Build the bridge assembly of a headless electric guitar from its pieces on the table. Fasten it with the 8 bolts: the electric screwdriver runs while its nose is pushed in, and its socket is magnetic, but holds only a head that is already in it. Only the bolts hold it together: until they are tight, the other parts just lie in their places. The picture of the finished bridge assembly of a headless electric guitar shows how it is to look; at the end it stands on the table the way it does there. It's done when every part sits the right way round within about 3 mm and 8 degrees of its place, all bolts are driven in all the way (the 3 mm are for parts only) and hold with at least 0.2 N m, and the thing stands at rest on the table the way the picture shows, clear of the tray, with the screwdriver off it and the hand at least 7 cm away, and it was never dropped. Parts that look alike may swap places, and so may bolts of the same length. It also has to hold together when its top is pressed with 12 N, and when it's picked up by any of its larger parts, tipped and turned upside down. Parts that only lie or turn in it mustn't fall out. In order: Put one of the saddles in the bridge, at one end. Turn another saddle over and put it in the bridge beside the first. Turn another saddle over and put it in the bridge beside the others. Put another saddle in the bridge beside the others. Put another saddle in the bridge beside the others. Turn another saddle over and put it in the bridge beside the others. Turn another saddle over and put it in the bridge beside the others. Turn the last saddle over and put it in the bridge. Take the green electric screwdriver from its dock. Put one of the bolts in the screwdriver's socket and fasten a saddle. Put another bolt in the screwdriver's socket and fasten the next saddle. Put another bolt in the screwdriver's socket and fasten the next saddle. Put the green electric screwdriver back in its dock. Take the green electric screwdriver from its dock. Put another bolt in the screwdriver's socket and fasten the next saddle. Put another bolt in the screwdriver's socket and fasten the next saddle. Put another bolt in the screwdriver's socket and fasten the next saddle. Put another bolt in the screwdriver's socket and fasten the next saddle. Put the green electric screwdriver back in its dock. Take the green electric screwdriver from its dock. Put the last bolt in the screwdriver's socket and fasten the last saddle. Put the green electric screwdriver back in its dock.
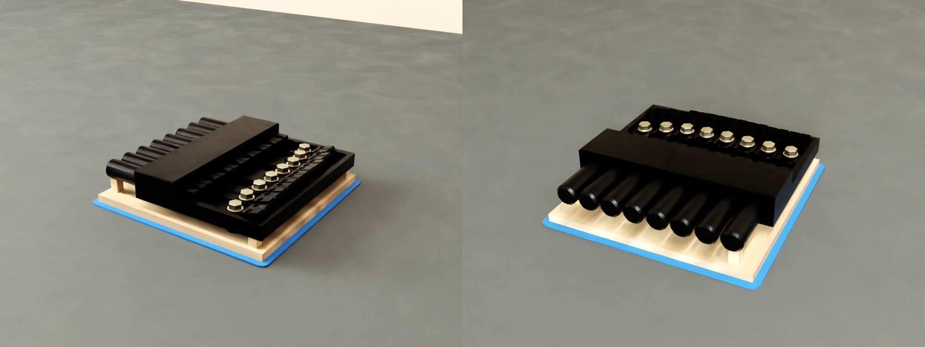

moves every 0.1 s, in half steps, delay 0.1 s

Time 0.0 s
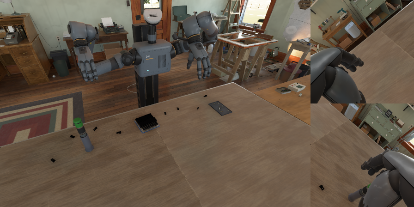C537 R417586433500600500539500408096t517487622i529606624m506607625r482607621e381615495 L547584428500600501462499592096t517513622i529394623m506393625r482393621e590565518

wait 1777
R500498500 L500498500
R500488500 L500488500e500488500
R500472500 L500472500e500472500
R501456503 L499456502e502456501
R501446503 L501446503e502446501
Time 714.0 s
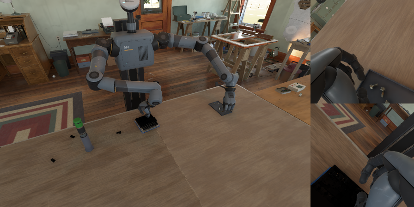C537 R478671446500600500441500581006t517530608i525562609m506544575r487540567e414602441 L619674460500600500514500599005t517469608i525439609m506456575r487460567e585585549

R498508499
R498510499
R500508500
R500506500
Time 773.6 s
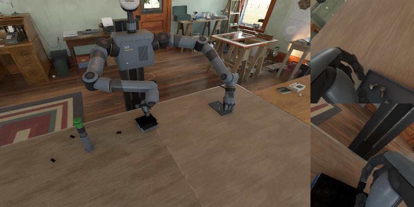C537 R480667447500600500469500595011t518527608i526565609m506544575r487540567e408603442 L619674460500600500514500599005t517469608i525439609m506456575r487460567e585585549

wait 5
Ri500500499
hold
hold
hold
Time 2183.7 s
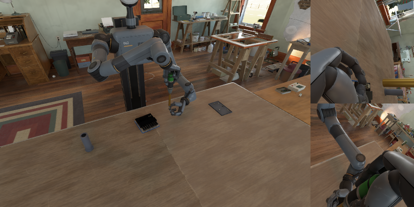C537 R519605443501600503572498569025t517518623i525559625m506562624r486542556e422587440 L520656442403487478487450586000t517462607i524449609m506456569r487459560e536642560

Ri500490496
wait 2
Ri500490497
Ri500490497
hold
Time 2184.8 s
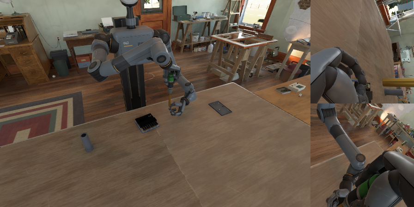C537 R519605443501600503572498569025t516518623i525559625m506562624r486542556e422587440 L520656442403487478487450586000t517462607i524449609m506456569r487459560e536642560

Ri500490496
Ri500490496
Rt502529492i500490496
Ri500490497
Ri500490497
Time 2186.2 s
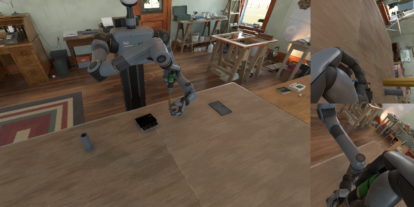C537 R519605443501600503572498569025t516518623i525559625m506562624r486542556e422587440 L520656442403487478487450586000t517462607i524449609m506456569r487459560e536642560

Ri500490496
Ri500490497
Ri500490497
hold
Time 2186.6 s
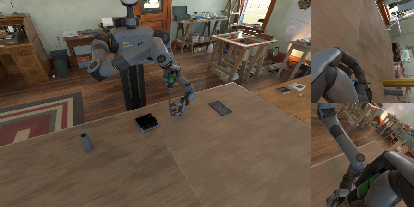C537 R519605443501600503572498569025t516518623i525559625m506562624r486542556e422587440 L520656442403487478487450586000t517462607i524449609m506456569r487459560e536642560

Ri500490496
Ri500490496
Ri500490496
Ri500490497
Ri500490497
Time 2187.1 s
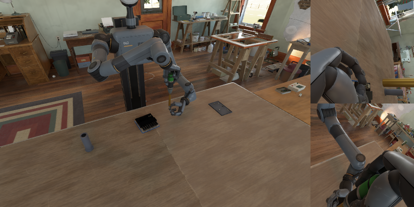C537 R519605443501600503572498569025t516518623i525559625m506562624r486542556e422587440 L520656442403487478487450586000t517462607i524449609m506456569r487459560e536642560

Rt503529492
Ri500490496
Ri500490496
Ri500490496
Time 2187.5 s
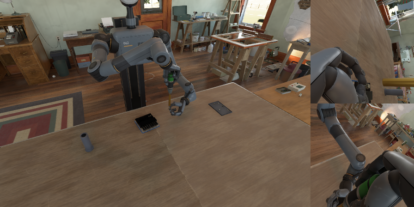C537 R519605443501600503572498569025t517518623i525559625m506562624r486542556e422587440 L520656442403487478487450586000t517462607i524449609m506456569r487459560e536642560

Rt502529492
Ri500490497
Ri500490497
hold
hold
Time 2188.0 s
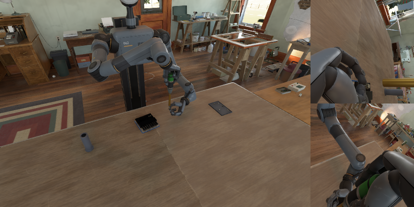C537 R519605443501600503572498569025t517518623i525559625m506562624r486542556e422587440 L520656442403487478487450586000t517462607i524449609m506456569r487459560e536642560

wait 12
Rt501529492
hold
hold
Ri500490496
Ri500490496
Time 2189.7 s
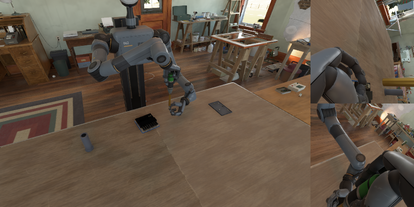C537 R519605443501600503572498569025t516518623i525559625m506562624r486542556e422587440 L520656442403487478487450586000t517462607i524449609m506456569r487459560e536642560

Ri500490496
Rt502529492
Ri500490497
Ri500490497
hold
Ri500490496
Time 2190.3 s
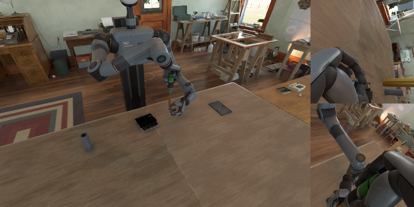C537 R519605443501600503572498569025t516518623i525559625m506562624r486542556e422587440 L520656442403487478487450586000t517462607i524449609m506456569r487459560e536642560

Ri500490496
Ri500490496
hold
Ri500490497
Ri500490497
hold
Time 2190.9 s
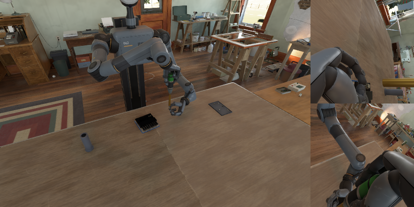C537 R519605443501600503572498569025t516518623i525559625m506562624r486542556e422587440 L520656442403487478487450586000t517462607i524449609m506456569r487459560e536642560

Ri500490496
Ri500490496 L500498500
Ri500490496 L498490495
L497480488
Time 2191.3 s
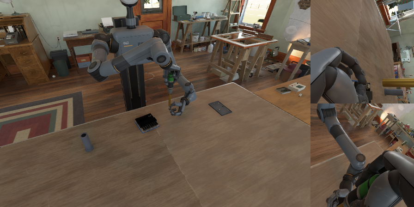C537 R519605443501600503572498569025t516518623i525559625m506562624r486542556e422587440 L520656441403487478487450586000t517462607i524449609m506456569r487459560e536642560

Ri500490497 L496476489
Ri500490497 L497476497
Ri500490497 L499480502
Rt503529492i500490496 L501486503
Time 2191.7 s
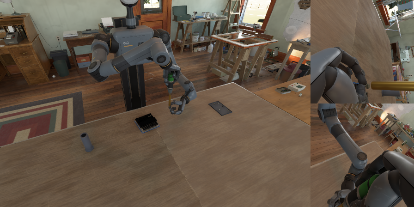C537 R519605443501600503572498569025t516518623i525559625m506562624r486542556e422587440 L519651440403487478487450586000t517462607i524449609m506456569r487459560e537641559

Ri500490496 L500492500
Ri500490496 L500494500
hold
Ri500490497 L499496502
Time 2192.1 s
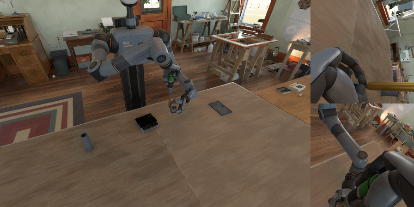C537 R519604443501600503572498569025t517518623i525559625m506562624r486542556e422587440 L519649440403487478487450586000t517461607i524449609m506456569r487459560e537641560

Ri500490497
Lt501499500
Rt502529492
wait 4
R500498500500504500500
R500500500500516500500
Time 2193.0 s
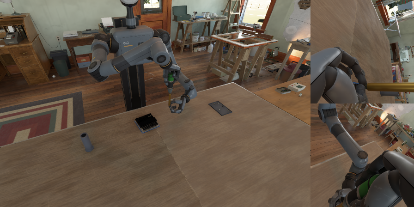C537 R519604443501600503572497569025t517518623i525559625m506562624r486542556e422587440 L519649440403487478487450586000t516461607i524449609m506456569r487459560e537641560

R503500499500526500500
R503498499500532500500t501529492
R504498502499534502500
R506500507494534504500
